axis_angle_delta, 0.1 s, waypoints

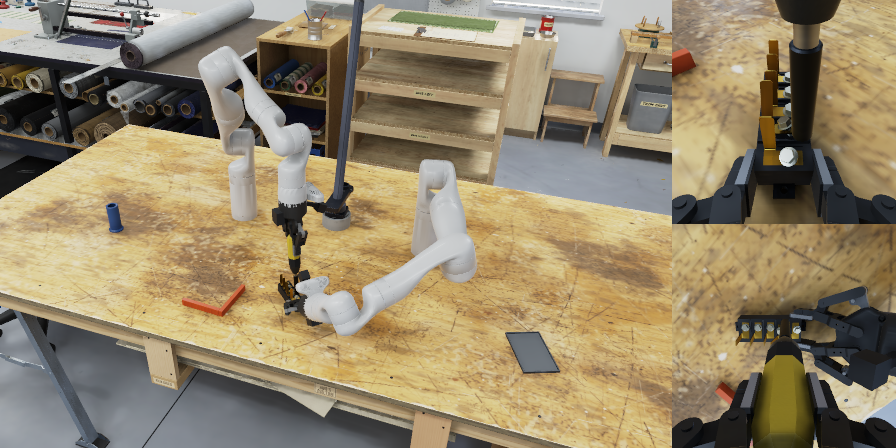R 453 20 199, -1 2 -100, 69 72 1, 31. L 480 41 24, -59 -61 -52, -72 70 0, 36. Camera 1671 512 1078, -81 -25 -53, -31 95 3

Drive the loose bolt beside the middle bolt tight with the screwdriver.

right position: 0.0 -0.1 -0.4; rotation: 0.97 -0.22 0.07 0.1; gripper: 0.0
left position: -0.1 0.1 -0.7; rotation: -0.27 0.96 0.10 0.2; gripper: 2.7
